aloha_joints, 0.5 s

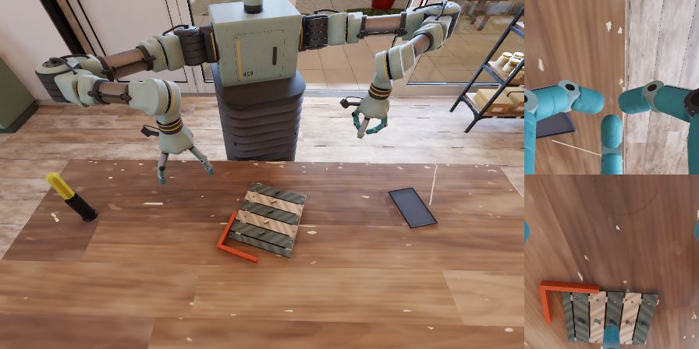R joints 100 65 -95 130 -121 111 88, 369 -298 178, 0 -1 -100, -52 86 -1, 142, tips 0 -80 147, 69 40 147, -70 40 147. L joints 113 63 -112 131 -113 99 -133, 368 293 176, 1 0 -100, -98 -22 0, 15, tips 0 15 133, 14 -8 133, -14 -8 133. Torso joints 317. Base. Camera 908 -188 748, -61 14 -78, 24 97 -1
[1.979, 1.103, -1.957, 2.279, -1.978, 1.724, -2.316, 0.11, 0.000, 0.015, 0.133, 0.014, -0.008, 0.133, -0.014, -0.008, 0.133, 1.743, 1.139, -1.653, 2.270, -2.103, 1.929, 1.531, 1.00, 0.000, -0.080, 0.147, 0.069, 0.040, 0.147, -0.070, 0.040, 0.147, 0.317, 0.000, 0.000, 0.000]

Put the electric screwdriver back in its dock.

[1.979, 1.104, -1.957, 2.280, -1.978, 1.724, -2.316, 0.10, 0.000, 0.015, 0.133, 0.014, -0.008, 0.132, -0.014, -0.008, 0.133, 1.732, 1.125, -1.644, 2.275, -2.101, 1.921, 1.555, 1.00, 0.000, -0.082, 0.147, 0.071, 0.041, 0.147, -0.071, 0.041, 0.147, 0.317, 0.000, 0.000, 0.000]
